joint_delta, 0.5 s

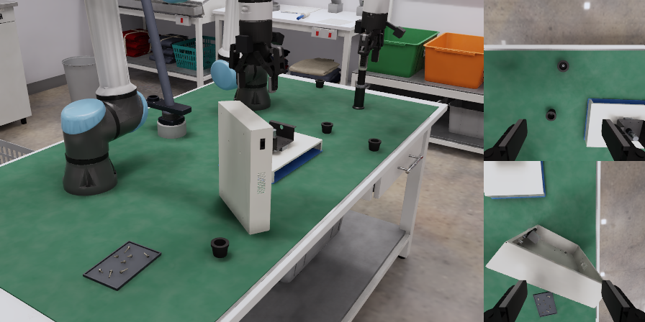R joints 3 -6 98 97 93 -82, 523 -275 338, 7 -5 -100, 99 -8 8, 85. L joints 1 6 92 98 90 1, 587 272 291, 0 -1 -100, 0 -100 1, 85. Camera 1165 -1284 704, -51 75 -43, 83 56 1

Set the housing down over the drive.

R502458543522521118500
